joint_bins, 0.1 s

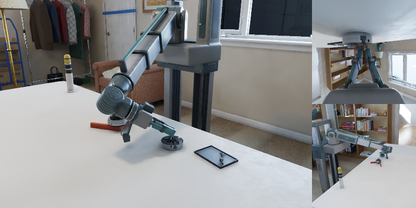R joints -28 70 144 144 52 -101 59, 514 443 50, -70 51 -51, -59 -81 0, 7. Torso joints 689. Base. Camera 1104 983 405, -66 -68 -31, -72 69 0

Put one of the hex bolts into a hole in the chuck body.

127 128 129 129 128 128 128 13 128 128 128 128
